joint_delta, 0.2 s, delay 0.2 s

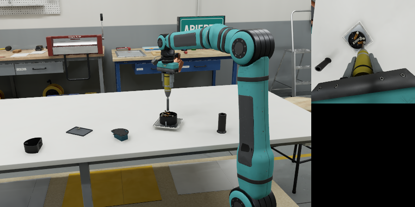R joints -20 2 96 0 82 70, 639 214 218, 0 0 -100, 77 64 0, 36. Camera -814 509 607, 94 -15 -32, -16 -99 -2

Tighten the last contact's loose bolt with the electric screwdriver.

R498501498500500502490
